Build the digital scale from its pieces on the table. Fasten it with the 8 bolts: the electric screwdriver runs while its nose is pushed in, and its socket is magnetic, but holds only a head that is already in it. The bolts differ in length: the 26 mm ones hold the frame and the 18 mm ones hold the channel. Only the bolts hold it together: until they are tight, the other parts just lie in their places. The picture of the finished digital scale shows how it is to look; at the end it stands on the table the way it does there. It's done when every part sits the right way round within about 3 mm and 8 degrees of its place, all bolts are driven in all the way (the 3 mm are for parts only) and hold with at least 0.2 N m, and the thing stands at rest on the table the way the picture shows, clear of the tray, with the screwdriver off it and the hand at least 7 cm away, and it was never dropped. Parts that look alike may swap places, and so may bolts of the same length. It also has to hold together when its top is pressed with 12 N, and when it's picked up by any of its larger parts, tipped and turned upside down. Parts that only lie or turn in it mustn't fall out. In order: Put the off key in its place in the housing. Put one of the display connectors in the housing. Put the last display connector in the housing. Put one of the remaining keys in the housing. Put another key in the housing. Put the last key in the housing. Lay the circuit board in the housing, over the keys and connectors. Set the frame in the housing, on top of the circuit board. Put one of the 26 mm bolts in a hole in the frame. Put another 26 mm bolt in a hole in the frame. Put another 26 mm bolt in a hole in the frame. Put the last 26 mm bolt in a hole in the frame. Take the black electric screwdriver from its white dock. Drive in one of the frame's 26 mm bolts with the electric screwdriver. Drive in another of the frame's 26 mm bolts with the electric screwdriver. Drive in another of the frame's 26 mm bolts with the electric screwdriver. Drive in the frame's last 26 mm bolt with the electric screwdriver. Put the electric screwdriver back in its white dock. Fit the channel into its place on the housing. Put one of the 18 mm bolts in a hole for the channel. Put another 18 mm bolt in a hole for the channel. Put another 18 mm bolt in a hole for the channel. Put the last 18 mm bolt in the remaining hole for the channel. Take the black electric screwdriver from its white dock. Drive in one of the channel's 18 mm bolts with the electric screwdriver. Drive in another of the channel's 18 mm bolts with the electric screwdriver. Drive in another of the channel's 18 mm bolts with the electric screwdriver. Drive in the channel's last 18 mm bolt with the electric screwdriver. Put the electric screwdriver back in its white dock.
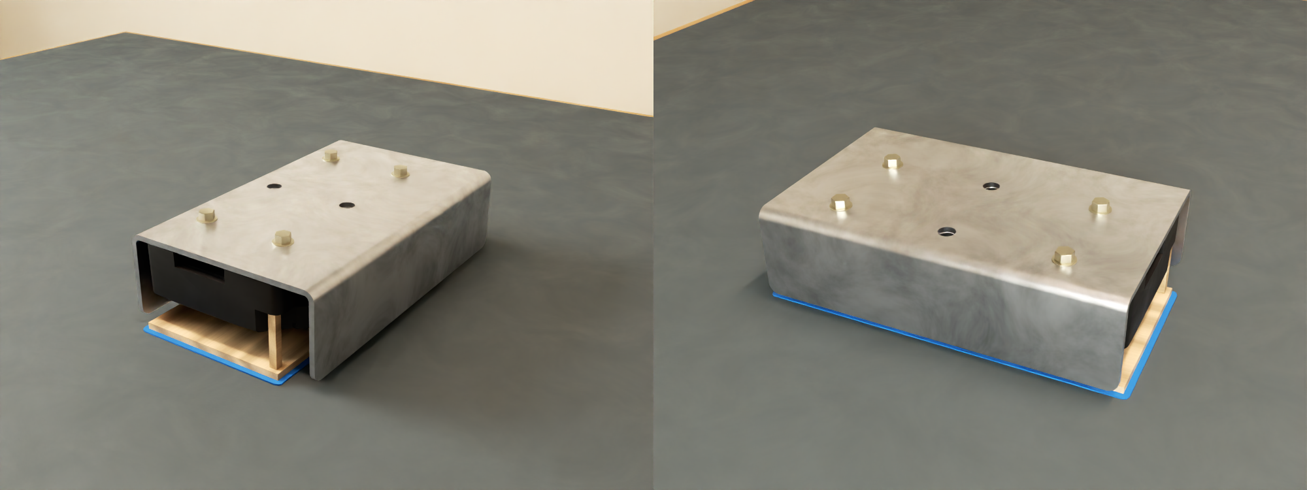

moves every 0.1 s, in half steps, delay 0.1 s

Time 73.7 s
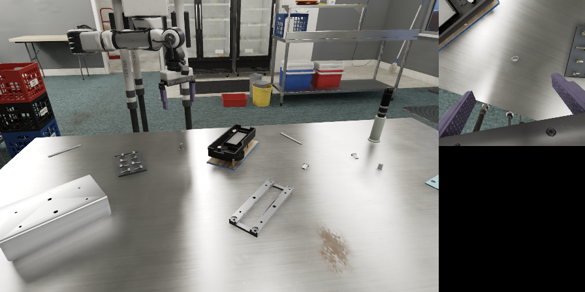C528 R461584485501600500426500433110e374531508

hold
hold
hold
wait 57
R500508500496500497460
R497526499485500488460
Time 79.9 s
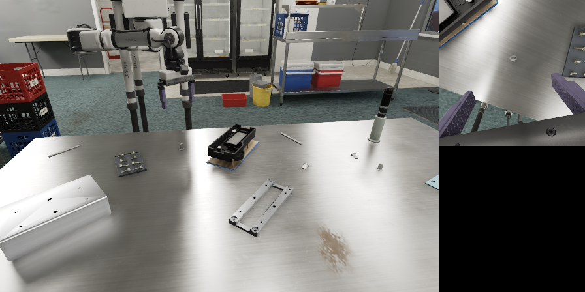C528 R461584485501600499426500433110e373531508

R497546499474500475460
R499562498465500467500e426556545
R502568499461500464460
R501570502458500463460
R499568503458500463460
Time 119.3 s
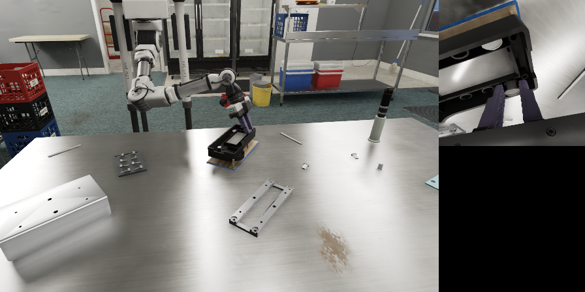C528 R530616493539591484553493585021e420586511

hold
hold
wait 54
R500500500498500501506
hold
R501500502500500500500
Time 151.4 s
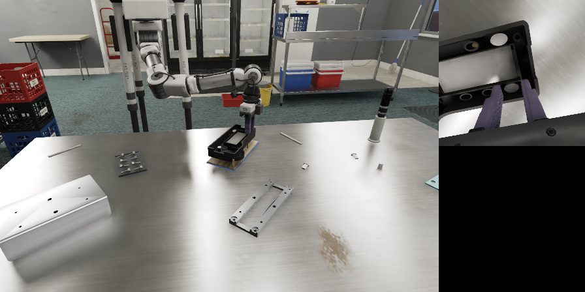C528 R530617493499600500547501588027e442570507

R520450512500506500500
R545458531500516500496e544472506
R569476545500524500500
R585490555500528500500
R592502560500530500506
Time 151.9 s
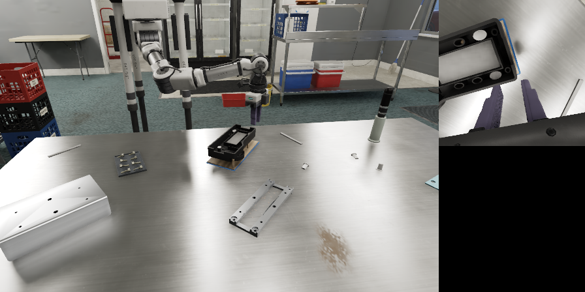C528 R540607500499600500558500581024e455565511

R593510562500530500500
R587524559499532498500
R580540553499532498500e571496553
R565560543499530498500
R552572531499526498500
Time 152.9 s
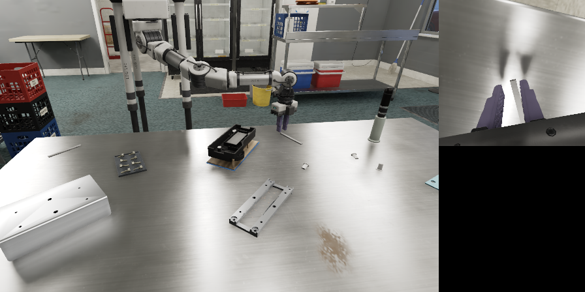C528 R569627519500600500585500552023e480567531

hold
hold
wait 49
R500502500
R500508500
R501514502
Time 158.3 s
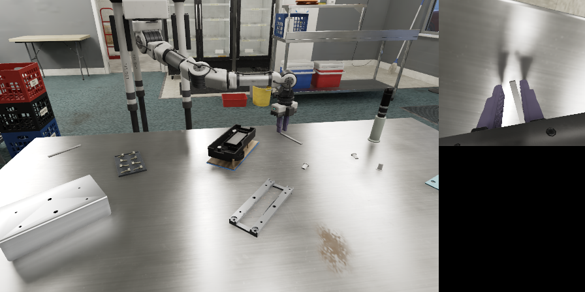C528 R569628519500600500585500552023e480567531

R501516502
R501514502
R500510500
R502506499500500500476
R502504499
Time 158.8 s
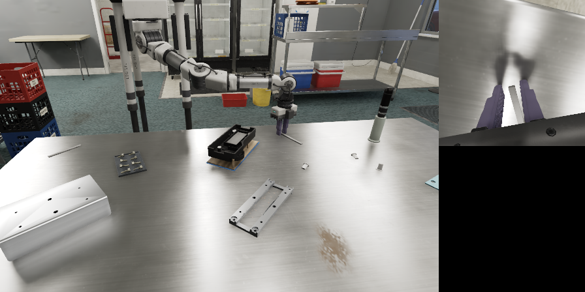C528 R569631519500600500585500552024e480569532

hold
hold
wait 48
R500502500
R497484499496496497500
R492458497493488495500e472492467
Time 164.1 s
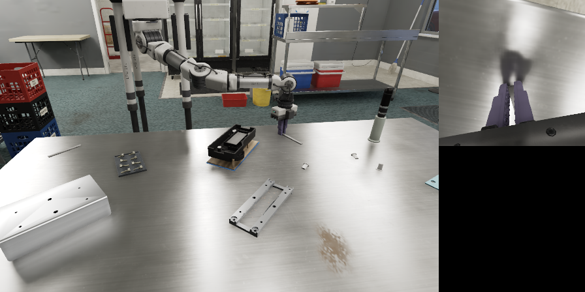C528 R569631519500600500585500552008e479569531

R481432490482472487500
R470418486472458481500
R460418485465450480500
R457422482459448483500
R450436478456448485500e413482441
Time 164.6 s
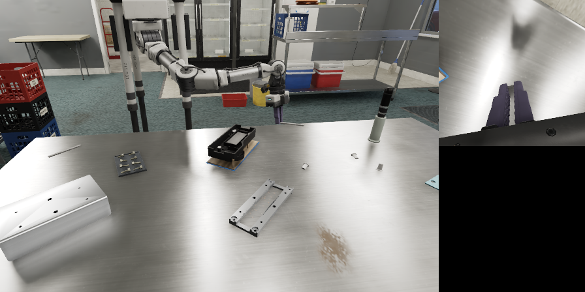C528 R562613516517596480565504576008e461568515

R443450478453448488500
R434462473451450492500
R431470471449454493500
R424478467445456495500e394476460
R421486465443460498500
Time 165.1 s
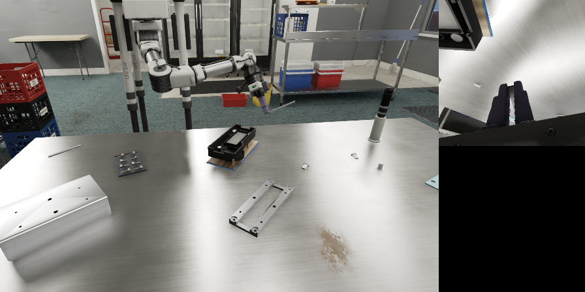C528 R546601509541578454528537588008e435563503

R416494465440462502500
R416498465441466504500e393464486
R414504466439470505500
R413506466436472506500
R413514466434476507500e421470500
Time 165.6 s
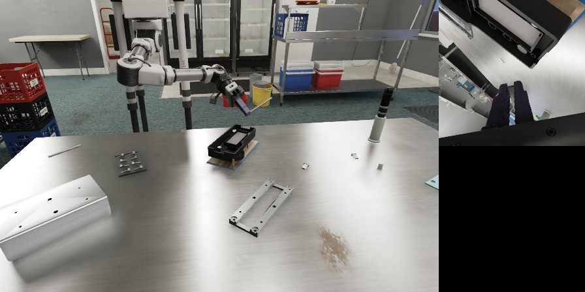C528 R524601500558548435502580560008e408554499

R416516465435480509500
R431524471444486509500
R448530478456492507500
R470536486472496503500e493516504
R485536492487498500500
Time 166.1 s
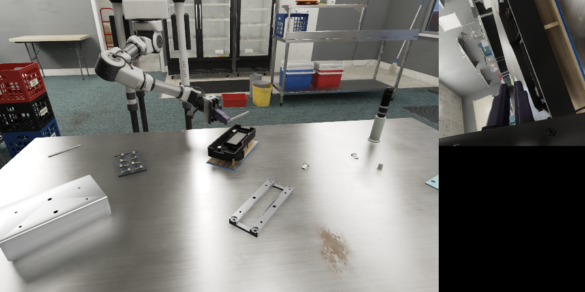C528 R506607493566518427489598515008e397553500

R494526497496500500500
R497518499
hold
hold
hold
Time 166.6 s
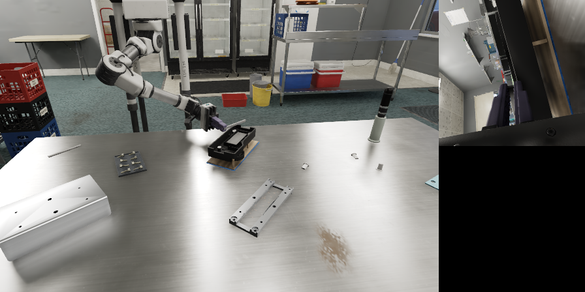C528 R505612492566516426489599512008e397555501

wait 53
R500502500
R499504498
R499508498
R498508501
R499506503499500503515
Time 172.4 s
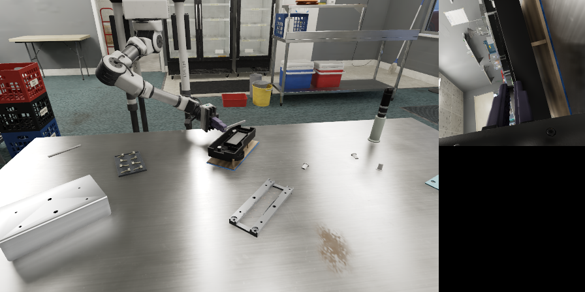C528 R505613492566516426489599512008e397556501

hold
hold
R500502500
hold
hold
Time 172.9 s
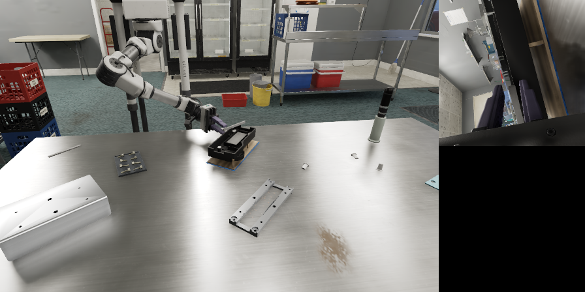C528 R505614492566516426488599511023e398556501

hold
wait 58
R500500500510500506500
R500498500524500519500e501448493
R500496500534500532500
R498496501539500536500
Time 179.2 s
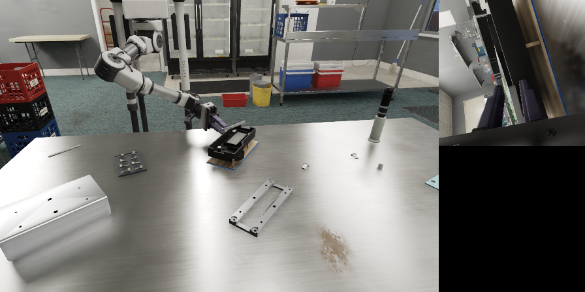C528 R504613492563534430477594525023e398547500

R497498504542500537500e520396494
R497496504543500539496
R500496504543500539500
R501500506544502538500
R506498508544502538500e539430514
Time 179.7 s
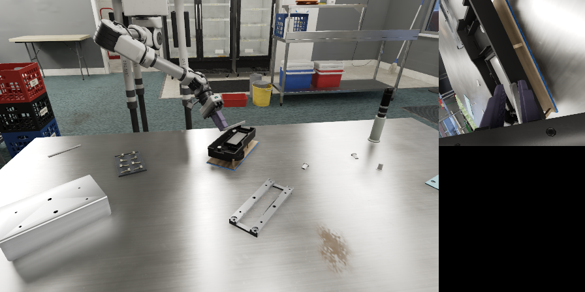C528 R504613493544575451449566556019e406520500

R513498511543502539500e534474509
R519500519544500538500e544498502
R527498526543500536500
R531500529542500537500
R531502529539500536500
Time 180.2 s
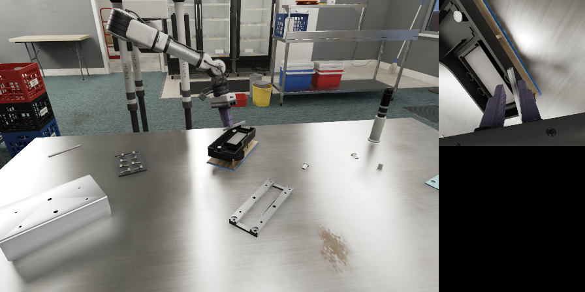C528 R510612498515597483435522573019e420518500

R524502524533500528500
R515504517520500517500
R506506508511500508500
R502506504504500503481
R500506500
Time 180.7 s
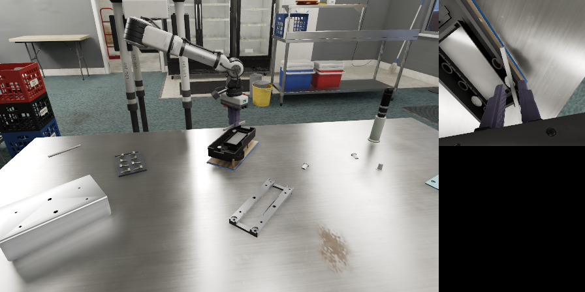C528 R514613502501600500433500574019e429523500

hold
hold
hold
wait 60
R499498498
R499492489503494501500
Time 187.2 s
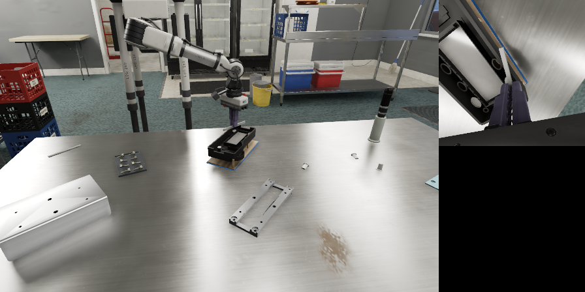C528 R514613502501600500433500574004e429523500

R499486476503484501500
R496488457505468497500e487506498
R492496446507458496500
R491504448507460496500
R494512463505470497500
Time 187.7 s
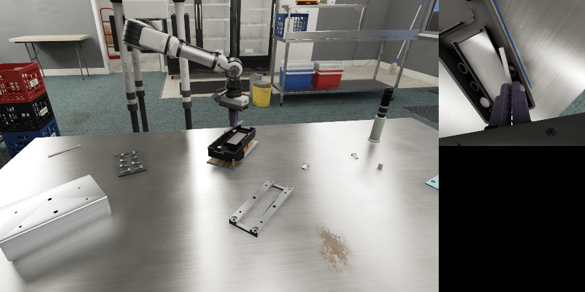C528 R513611492502600505417499556004e426527499

R496518479501484497500
R498518492499494498500
R499514498500498500500
R500510500
hold
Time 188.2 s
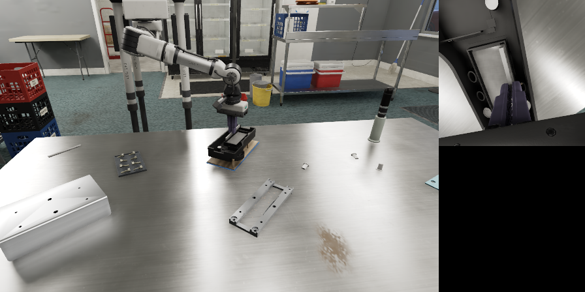C528 R512615488502600507412499547004e426530499

R500502500
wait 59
R498502501
R498504501
R500506500
R500506500
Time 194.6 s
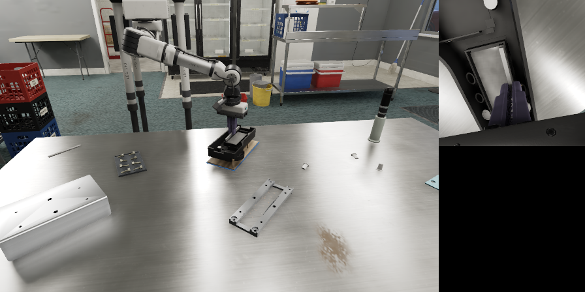C528 R512616488502600507412499547004e425531499

R500506500
hold
R498502501
hold
R498500501
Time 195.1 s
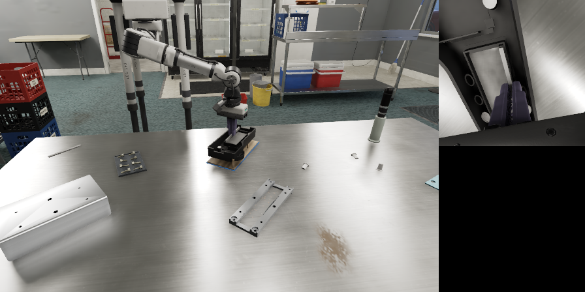C528 R512617489502600507412499547004e425531499

R497498499e501494502
R498498496
R498500496
R498500496
R499502498
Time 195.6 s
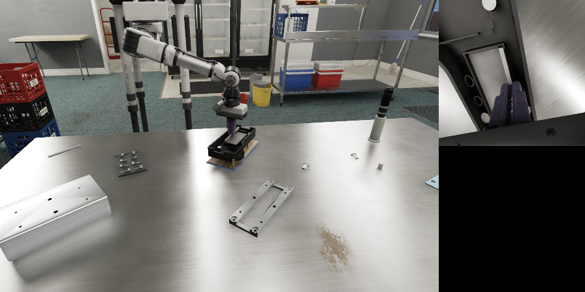C528 R511617488502600507412499547004e425531499

R499502498499500503500
R499502498497500504500
R499502498496500502500
R502502499
hold
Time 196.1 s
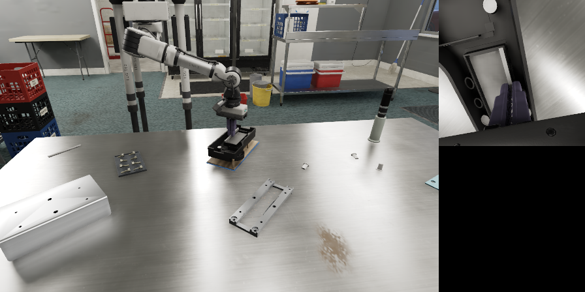C528 R511617488501600505412498547004e426531499

hold
R502500499
R500500500498500501500
hold
R498502501
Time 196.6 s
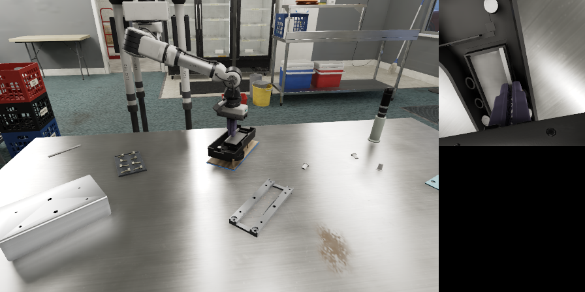C528 R511617488500600504412498547004e427531499

R496502502
R498502501
R502502499498500501500
hold
hold
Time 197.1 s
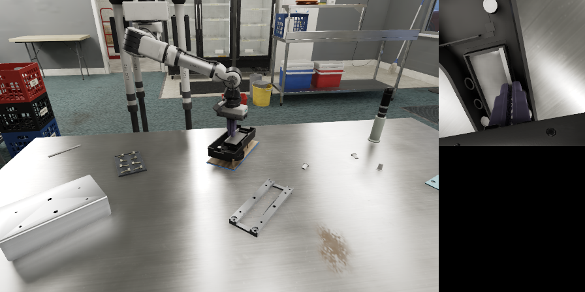C528 R511618488500600503412498547004e427531499

R500500500
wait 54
R500502500500500500514
R500502500500500500506
R500500500
hold
hold
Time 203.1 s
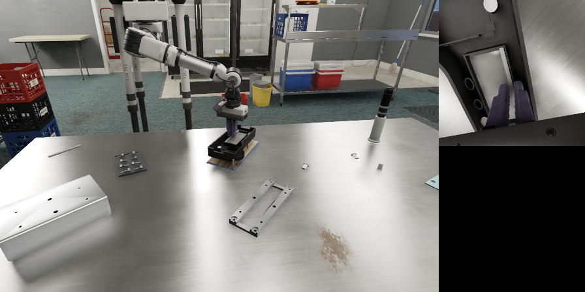C528 R511618488500600503412499547009e427531499

R503496501
R507492501498500501500
R510494502496500500500
R512502501494500501500
R509508500
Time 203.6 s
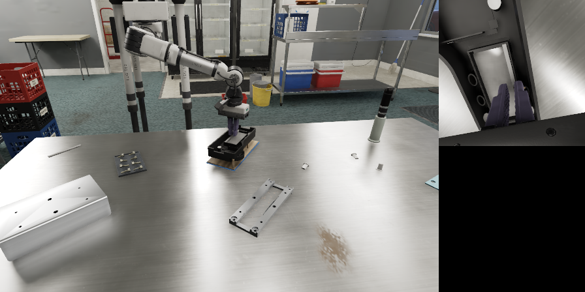C528 R513617488500600501412499547009e429530499

R504508500
R502506499
R500504500
hold
R500504500
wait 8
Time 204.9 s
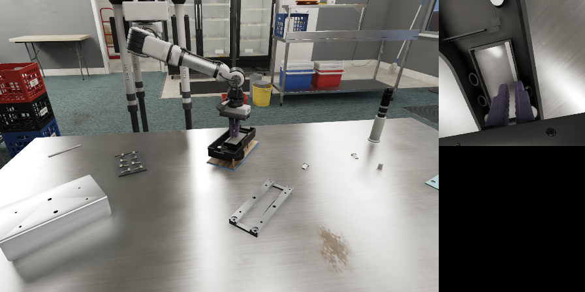C528 R514618488499600500412499547009e430531499

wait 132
R500490500
R500466500
R487444498499510498500e481462503
R465436493500526500500
R437448488500542500514
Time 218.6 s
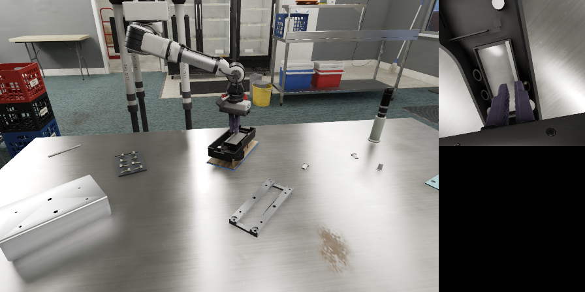C528 R512611488500600500414500551009e425524500

R411472485500554500500e419462504
R396492482500560500500
R391500480502562499500e409470511
R391502480502562499500
R392502479501562502500
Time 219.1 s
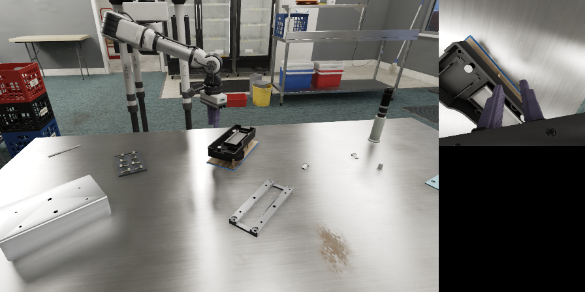C528 R488605483500600500450500586023e402516502

R393502481501562502500e407502521
R391498480501562502500
R389498481500562500500
R390498483500564500500e411498537
R390500487500564500500e410510540
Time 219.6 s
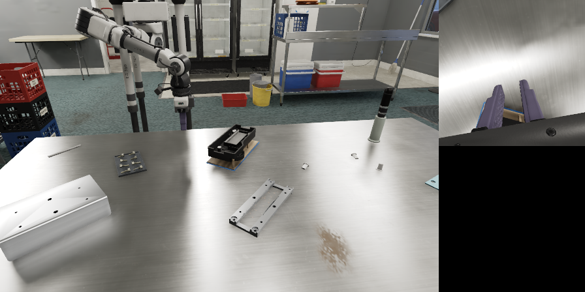C528 R459605478500600500504500600023e378515510

R389500490500564500500
R390500496501564502500
R389498503501564502500
R391498512500564500500e420506564
R390500519500564500500
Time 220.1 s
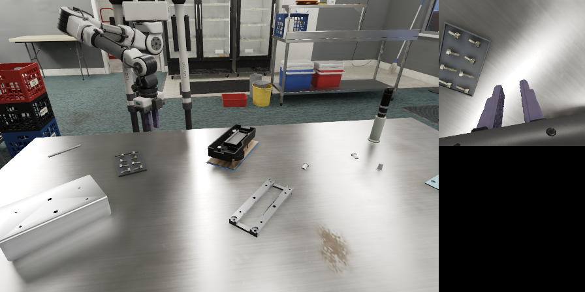C528 R431605477500600500558500581023e357515524

R394500526500566500500
R395502532501564502500e435498579
R398502537502564499500e435512583
R398504537502564499500
R396508534500564500500
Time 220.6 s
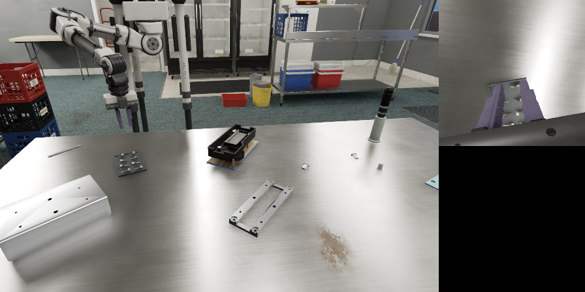C528 R403605485501600501594499535023e339516545

R396518529501564502500
R396526525501564502500e472500571
R395534519500564500500
R396540513500562500500e478512554
R400550507500562500500
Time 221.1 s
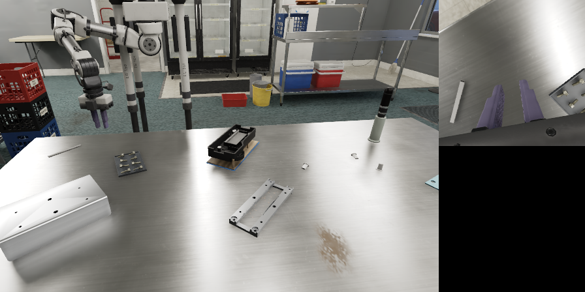C528 R376611492501600500598499478023e332518564

R404556502501558502500
R412558500500554500500e488532520
R432552499500544500500
R459546499500526500500
R482534500499512503500
